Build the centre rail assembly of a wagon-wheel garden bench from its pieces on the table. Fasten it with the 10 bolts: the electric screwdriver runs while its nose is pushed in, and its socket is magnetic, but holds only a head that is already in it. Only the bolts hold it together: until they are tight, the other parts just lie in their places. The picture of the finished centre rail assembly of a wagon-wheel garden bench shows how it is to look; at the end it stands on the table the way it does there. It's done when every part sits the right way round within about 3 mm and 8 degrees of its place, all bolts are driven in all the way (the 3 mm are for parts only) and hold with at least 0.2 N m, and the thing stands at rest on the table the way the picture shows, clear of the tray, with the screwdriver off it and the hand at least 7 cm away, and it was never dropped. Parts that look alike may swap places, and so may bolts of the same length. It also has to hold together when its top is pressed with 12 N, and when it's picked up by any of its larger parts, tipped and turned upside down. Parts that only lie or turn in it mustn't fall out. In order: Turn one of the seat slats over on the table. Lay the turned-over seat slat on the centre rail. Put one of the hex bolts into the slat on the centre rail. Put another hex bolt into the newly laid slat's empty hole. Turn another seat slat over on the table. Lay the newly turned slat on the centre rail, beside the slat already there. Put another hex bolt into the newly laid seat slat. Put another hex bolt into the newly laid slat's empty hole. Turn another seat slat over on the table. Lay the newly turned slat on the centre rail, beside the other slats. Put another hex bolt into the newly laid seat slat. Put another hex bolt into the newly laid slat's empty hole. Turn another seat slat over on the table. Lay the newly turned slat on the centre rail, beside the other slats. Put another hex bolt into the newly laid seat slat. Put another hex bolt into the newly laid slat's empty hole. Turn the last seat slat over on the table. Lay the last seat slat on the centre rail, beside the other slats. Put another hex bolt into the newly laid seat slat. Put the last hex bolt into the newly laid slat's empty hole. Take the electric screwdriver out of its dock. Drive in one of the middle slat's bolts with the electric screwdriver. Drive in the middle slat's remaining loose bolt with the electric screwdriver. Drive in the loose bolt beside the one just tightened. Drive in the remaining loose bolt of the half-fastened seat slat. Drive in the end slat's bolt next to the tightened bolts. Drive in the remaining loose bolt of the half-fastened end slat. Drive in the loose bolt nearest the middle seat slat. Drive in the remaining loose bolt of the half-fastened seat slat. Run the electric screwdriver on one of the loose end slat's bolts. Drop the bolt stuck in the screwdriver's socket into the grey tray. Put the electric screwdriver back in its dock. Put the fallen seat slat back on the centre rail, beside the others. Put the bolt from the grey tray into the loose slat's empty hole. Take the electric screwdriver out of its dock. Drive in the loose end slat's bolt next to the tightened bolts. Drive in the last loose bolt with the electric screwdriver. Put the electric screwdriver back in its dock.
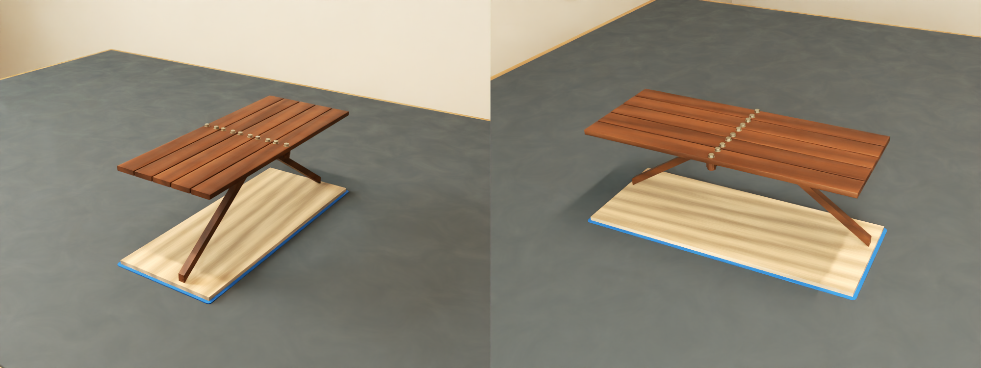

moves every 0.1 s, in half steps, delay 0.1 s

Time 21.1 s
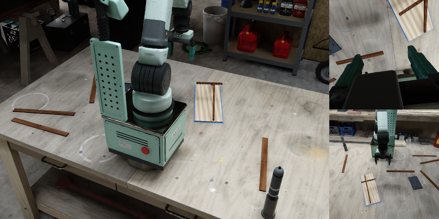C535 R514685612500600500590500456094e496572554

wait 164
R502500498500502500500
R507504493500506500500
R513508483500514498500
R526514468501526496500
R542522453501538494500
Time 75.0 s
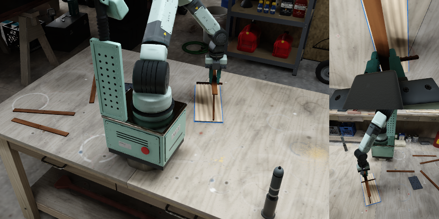C535 R554714606500600499400500507023e501596586

R513510495
R521516494
R525520493
R527518493
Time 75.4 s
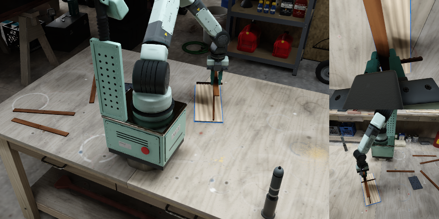C535 R556716605500600499400500507023e503598586

R523516493
R515512495500498500500
R509506496
hold
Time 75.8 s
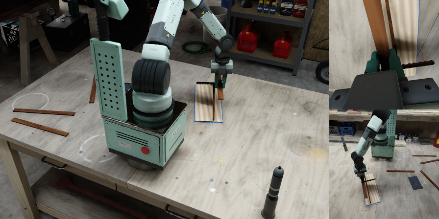C535 R561719603500600499400500507023e508601587

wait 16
R502500500
hold
R502500500500502500500
hold
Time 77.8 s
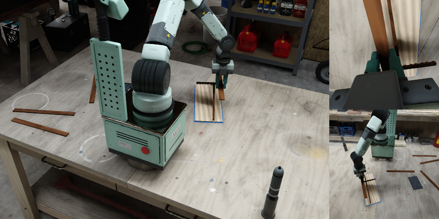C535 R561719603500600499400500507023e509601587

hold
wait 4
R500502500
hold
R500502500
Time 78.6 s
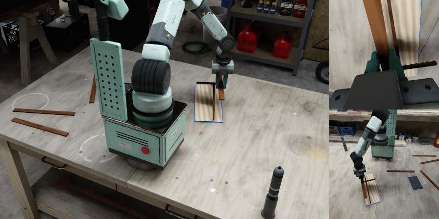C535 R561720603500600499400500507023e509601587

R500502500
R500504500
R500500500
hold
hold
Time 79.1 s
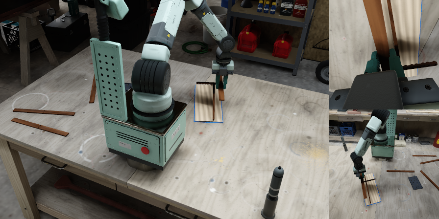C535 R561720603500600499400500507023e509601587

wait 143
R500500500500500500514
R500500500500500500508
hold
hold
hold
